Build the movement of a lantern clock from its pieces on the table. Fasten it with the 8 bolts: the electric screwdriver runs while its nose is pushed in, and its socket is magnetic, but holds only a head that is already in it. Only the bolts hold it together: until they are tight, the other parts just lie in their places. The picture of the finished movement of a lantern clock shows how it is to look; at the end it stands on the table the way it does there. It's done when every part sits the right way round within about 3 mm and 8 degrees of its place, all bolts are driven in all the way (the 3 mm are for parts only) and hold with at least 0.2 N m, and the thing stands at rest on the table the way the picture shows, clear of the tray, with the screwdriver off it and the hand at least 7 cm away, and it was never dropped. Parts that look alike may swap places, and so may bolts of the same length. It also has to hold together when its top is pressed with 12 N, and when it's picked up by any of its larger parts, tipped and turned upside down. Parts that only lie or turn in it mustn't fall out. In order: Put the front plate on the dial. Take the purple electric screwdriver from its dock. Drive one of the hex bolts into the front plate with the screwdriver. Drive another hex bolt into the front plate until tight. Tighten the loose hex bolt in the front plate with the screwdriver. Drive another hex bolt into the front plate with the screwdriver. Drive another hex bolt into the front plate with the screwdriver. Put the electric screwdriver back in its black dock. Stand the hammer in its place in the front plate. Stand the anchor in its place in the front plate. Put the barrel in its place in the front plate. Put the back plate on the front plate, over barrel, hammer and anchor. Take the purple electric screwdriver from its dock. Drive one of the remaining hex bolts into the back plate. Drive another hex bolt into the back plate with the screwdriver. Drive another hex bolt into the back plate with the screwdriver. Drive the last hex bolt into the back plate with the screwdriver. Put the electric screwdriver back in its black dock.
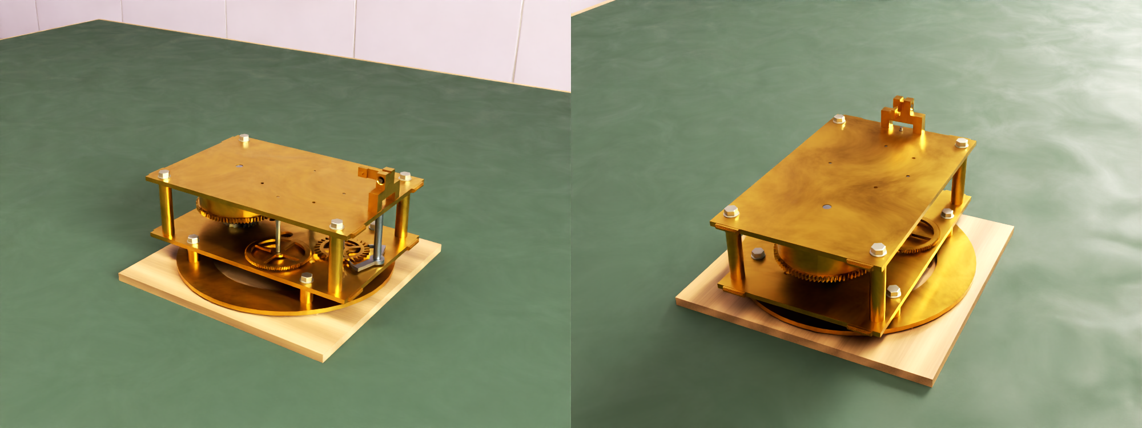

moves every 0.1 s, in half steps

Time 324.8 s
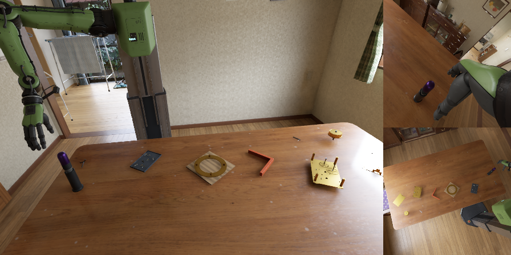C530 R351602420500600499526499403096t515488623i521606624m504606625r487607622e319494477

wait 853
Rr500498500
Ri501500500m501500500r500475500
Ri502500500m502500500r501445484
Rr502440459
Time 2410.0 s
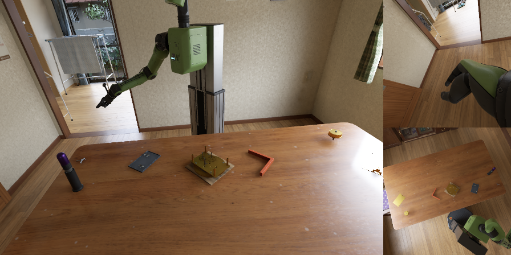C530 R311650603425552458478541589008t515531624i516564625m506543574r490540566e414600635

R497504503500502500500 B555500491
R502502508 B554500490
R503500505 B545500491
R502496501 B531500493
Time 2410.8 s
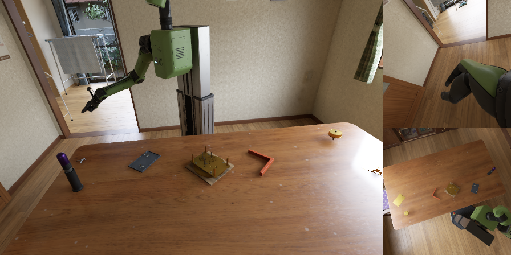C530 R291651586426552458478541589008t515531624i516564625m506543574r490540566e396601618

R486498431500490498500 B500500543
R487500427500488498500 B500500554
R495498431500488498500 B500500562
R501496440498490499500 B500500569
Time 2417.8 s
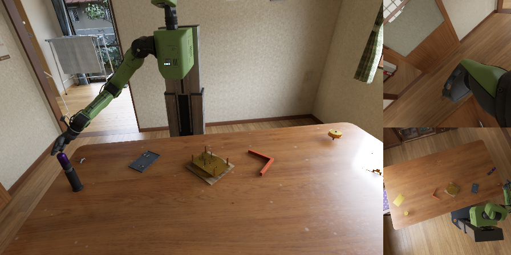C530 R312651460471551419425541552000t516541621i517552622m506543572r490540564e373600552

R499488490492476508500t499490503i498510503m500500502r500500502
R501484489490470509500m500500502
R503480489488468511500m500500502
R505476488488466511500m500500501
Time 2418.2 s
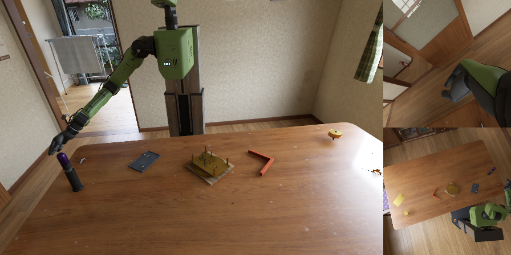C530 R312647457485543411414538533004t515533624i516561625m506543573r490540566e370597556

R506472490488464511500
R504468493490464511500
R507464496490464511500
R510462498493464512500
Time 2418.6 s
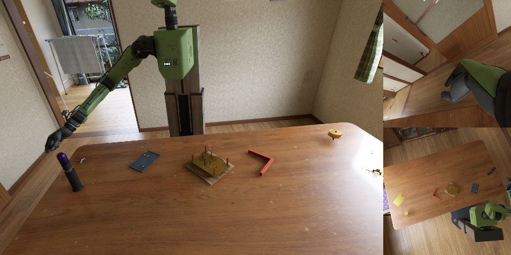C530 R315640456505536407406532507006t515531624i515562625m507543574r490541566e366591560

R510460499495464512500
R508456500495466512500
R508454500495464512500
R509454502495464514500
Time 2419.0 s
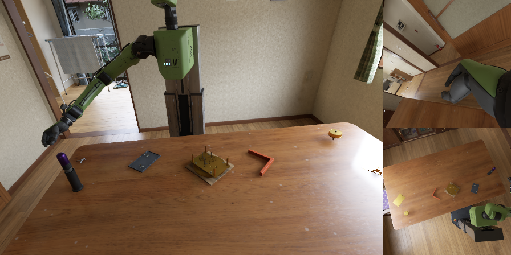C530 R318632456526534409405524481006t515531624i515562625m507543574r490541566e361582562

R511452501497464513500
R511450503499464513500
R513450503499464513500
R514450505500464515500
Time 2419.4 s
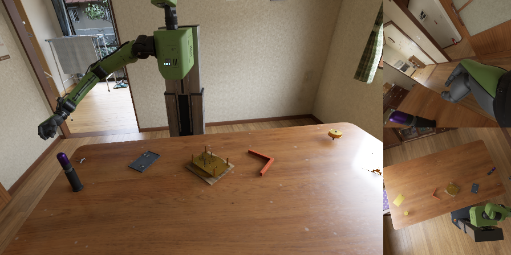C530 R321622457545536418411514457006t515531624i515562625m507543574r490541566e356571562

R514448505500464515500
R514444505499464513500
R516444504501464512500
R516444504502464514500
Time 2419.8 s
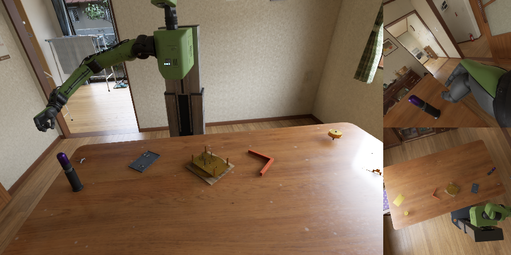C530 R324611459561541432424506435006t515531624i515562625m507543574r490541566e352560559

R517442504502464514500
R518442506503464514500
R518442508503464514500
R518440508503464514500
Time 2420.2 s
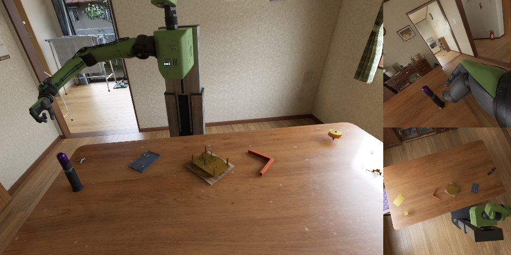C530 R328599461571549450443500418006t515531624i515562625m507543574r490541566e349548555

R518446506503468512500
R513466503
R504488501500494502500
hold
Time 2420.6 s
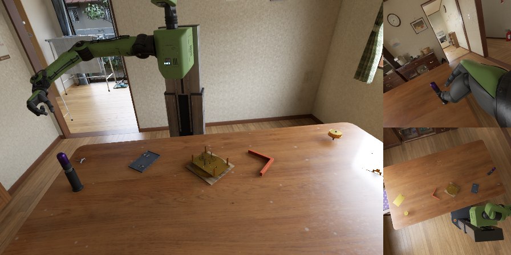C530 R330592462575554461455499411006t515531624i515562625m507543574r490541566e348541551

hold
hold
hold
hold
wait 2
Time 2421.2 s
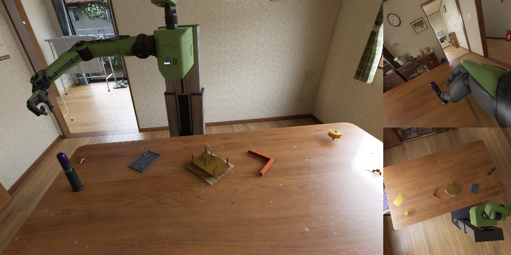C530 R330592463575554461455499411006t515531624i515562625m507543574r490541566e348541551

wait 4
R502498500500498500500
R502494500500496500500
R504488501500492500500
R506478500502490501500
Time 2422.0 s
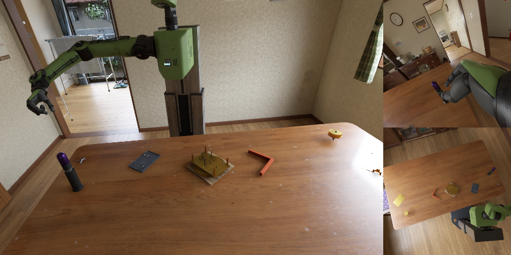C530 R331590463576554464458499409006t515531624i515562625m507543574r490541566e348541551

R511468501503486505500
R513462503502480508500
R514460507502478508500
R512460507504478507500
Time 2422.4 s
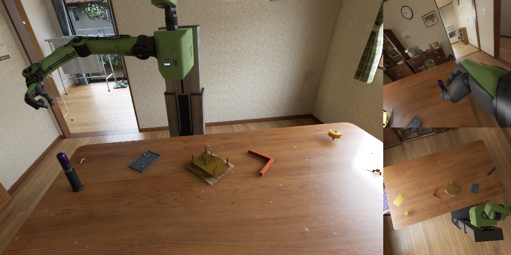C530 R333583464577559476471499404006t515531624i515562625m507543574r490541566e348535547

R512462505504480507500
R512470505503484505500
R509476504503488503500
R507484502501492504500
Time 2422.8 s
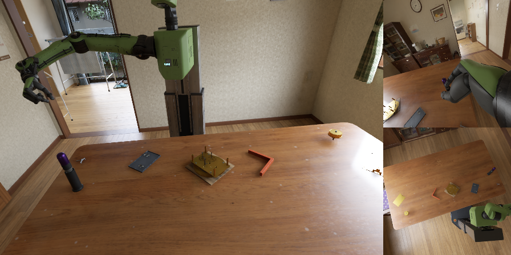C530 R335577465577562486482500402006t515531624i515562625m507543574r490541566e348529544

R502492501
R502498501500498500500
hold
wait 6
R500500500
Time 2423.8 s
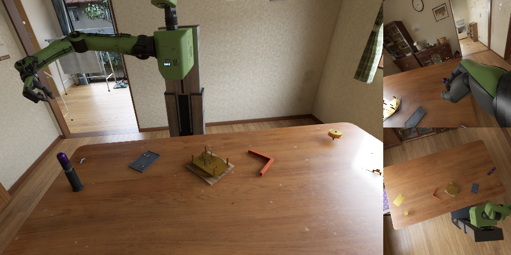C530 R335577466577563487483500401006t515531624i515562625m507543574r490541566e349528543

R500508500
R500520500e500518500
R500534500e500534500
R500544500e500546500
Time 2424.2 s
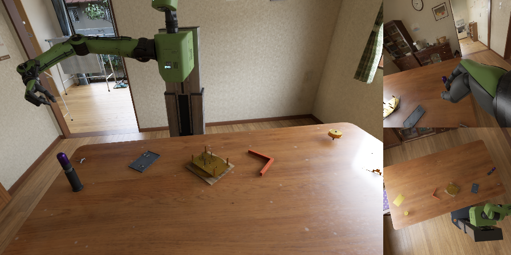C530 R335582466577563487483500401006t515531624i515562625m507543574r490541566e349532543

R500552498e500552500
R500560500e500562500
R500566500e500570498
R500572498e501578498
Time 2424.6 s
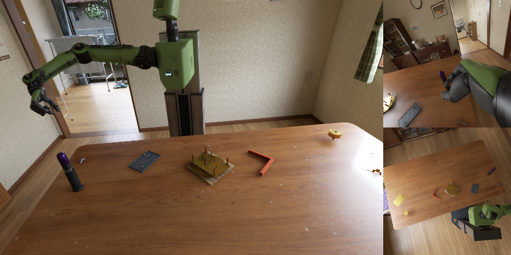C530 R335595466576563486482500402006t515531624i515562625m507543574r490541566e348543544

R499572496e501584496
R499570496e502588493
R497566497e502590491
R497558497e503590489
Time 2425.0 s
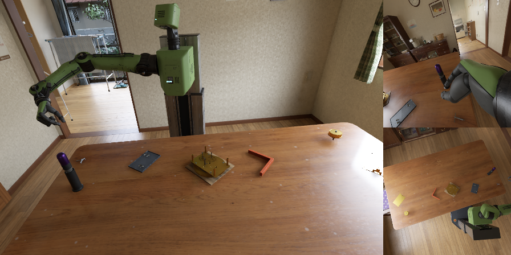C530 R335610466576563485481499402006t515531624i515562625m507543574r490541566e348555545

R497550495e503584489
R497540495e503574487
R497526495e503562487
R497512495e503546487
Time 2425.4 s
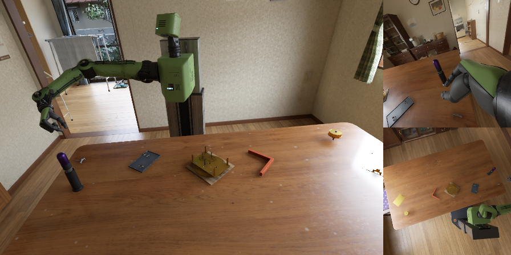C530 R335617466576563486482500402006t515531624i515562625m507543574r490541566e348565544

Re504532491
hold
hold
hold
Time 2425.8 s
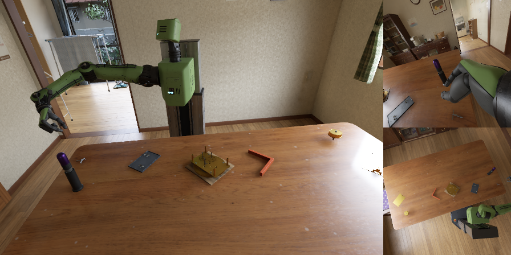C530 R335617465577563487483500401006t515531624i515562625m507543574r490541566e349568543

hold
hold
hold
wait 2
R500506500
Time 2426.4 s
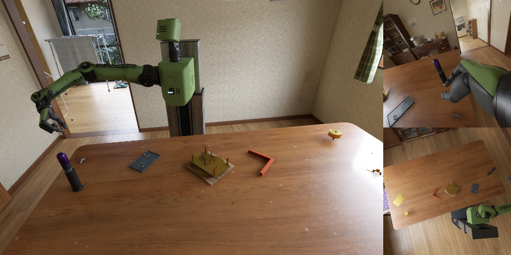C530 R335617466577563487483500401006t515531624i515562625m507543574r490541566e349568543

R500516500
R500528498e500530500
R500540500e500542500
R500554500e500558498
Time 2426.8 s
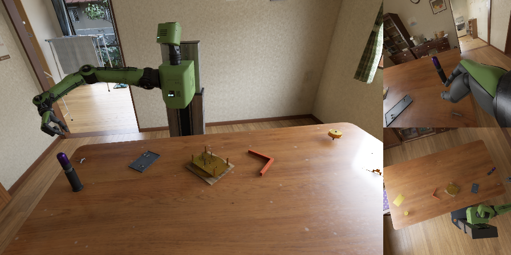C530 R335623466577563487483500401006t515531624i515562625m507543574r490541566e349574543

R498560499e500564498
R500566498e501572498
R500570498e501578498
R500572498e501586496
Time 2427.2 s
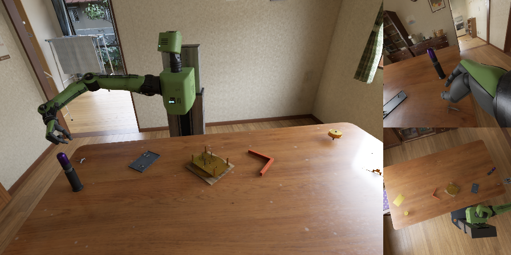C530 R335636466576563486482500402006t515531624i515562625m507543574r490541566e348585544

R500572498e502590493
R497568497e502592491
R497560495e503592489
R497552495e503588487
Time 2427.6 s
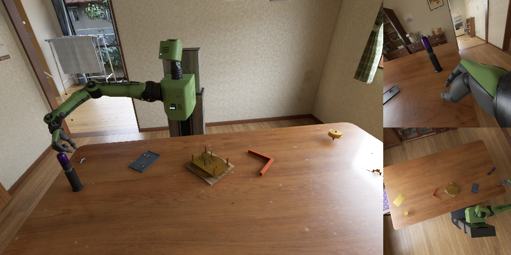C530 R335651466576563484481499402006t515531624i515562625m507543574r490541566e348597545

R497542495e503580487
R495532495e505570486
R494516493e503554487
R497506495e503538489
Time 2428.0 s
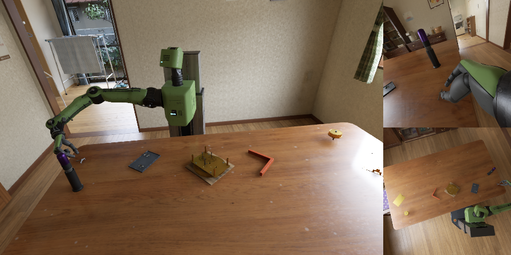C530 R335658466576563485482499402006t515531624i515562625m507543574r490541566e348606544

R499500496e502524491
hold
hold
hold
